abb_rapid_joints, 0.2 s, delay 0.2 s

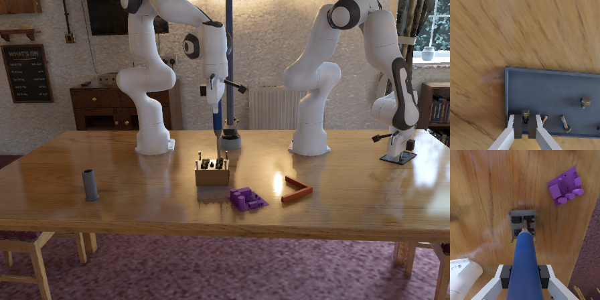R joints 18 -6 28 132 4 53 -47, 405 -3 284, -1 0 -100, 100 0 -1, 32. L joints -25 25 -30 153 66 13 -63, 192 700 18, 0 0 -100, -82 57 0, 7. Camera 1678 177 585, -93 -12 -34, -11 99 -4
T_ROB_R: MoveAbsJ [17.8,-6.1,27.7,132.3,3.8,53.4,-46.9], vmax, fine, tool0;
T_ROB_R: g_MoveTo 32.1;
T_ROB_L: MoveAbsJ [-24.8,25.0,-29.9,152.5,65.9,13.2,-62.6], vmax, fine, tool0;
T_ROB_L: g_MoveTo 6.6;

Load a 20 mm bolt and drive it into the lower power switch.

T_ROB_R: MoveAbsJ [17.8,-6.2,27.7,132.2,3.9,53.5,-47.0], vmax, fine, tool0;
T_ROB_R: g_MoveTo 0.0;
T_ROB_L: MoveAbsJ [-25.6,25.8,-28.7,151.9,67.4,13.0,-63.8], vmax, fine, tool0;
T_ROB_L: g_MoveTo 8.3;
